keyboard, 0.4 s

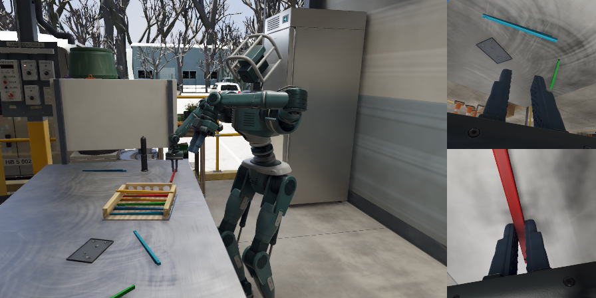R -310 614 2039, 1 100 -2, -100 1 -5, 10. L -113 282 1209, -42 85 -31, 59 0 -80, 24. Base. Camera 1387, 0 22 97, 100 -1 0

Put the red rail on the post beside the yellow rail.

R> r7 x10
